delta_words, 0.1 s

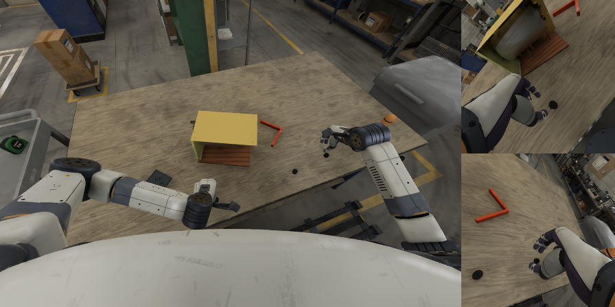R 400 575 402, -1 100 0, 17 0 99, 30, tips 15 24 124, 23 70 125, 6 69 125, -10 40 66, -21 39 59. L -73 655 212, 0 100 1, 0 1 -100, 19, tips 15 -23 124, 15 -70 126, 6 -43 74, -10 -40 66, -21 -39 60. Base. Head 0 58. Camera 718, 0 85 53, 100 0 0

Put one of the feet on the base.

R right 0 open 1t500500500m500500499r500500500l500500500 L right 2 down 5 near 1 close 1t500500501i500500500m500500500r500500500l500500500 B500500500
